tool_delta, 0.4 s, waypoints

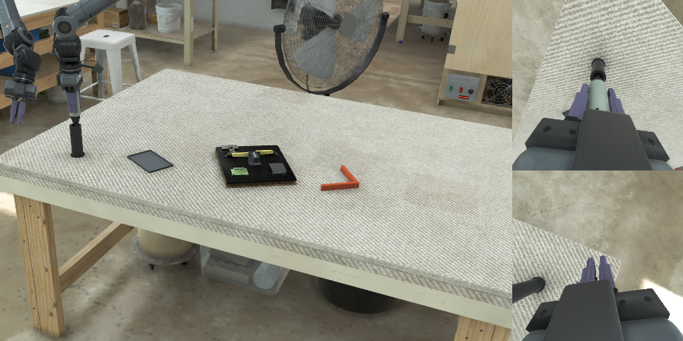R -748 760 1787, -8 82 -57, -97 -19 -15, 11. L -568 724 1842, 1 100 0, -5 0 100, 35. Base. Camera 1663, 3 45 89, 100 -6 0

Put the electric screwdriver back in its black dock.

R500500500 L500500513500500500466 B500500500
